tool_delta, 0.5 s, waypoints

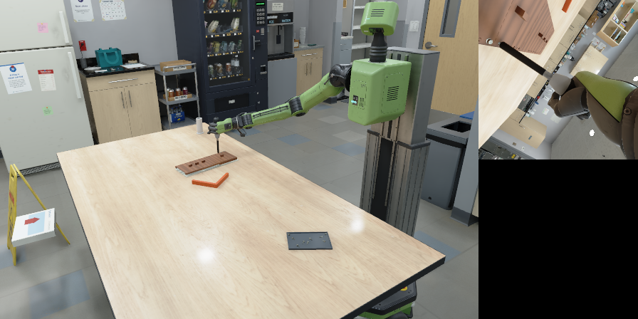R -199 619 1884, -90 5 43, -43 3 -90, 0, tips 35 64 103, 20 37 69, 6 36 68, -9 33 62. Base. Camera 778, -2 40 92, 100 4 0

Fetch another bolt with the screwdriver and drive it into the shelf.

R502503506504500500500t499502499i501507490m500509490r499511491 B500500500
